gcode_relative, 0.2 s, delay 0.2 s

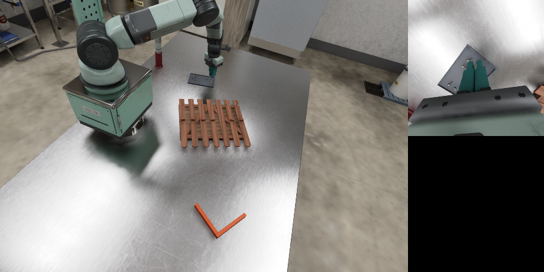R 253 503 55, 5 11 -99, 90 -43 0, 6. Camera 527 -560 773, -16 64 -75, 92 37 12

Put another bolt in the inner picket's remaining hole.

G91 G1 X25.6 Y10.0 Z6.2 A3.9 B-2.4 C-6.5 S0.0
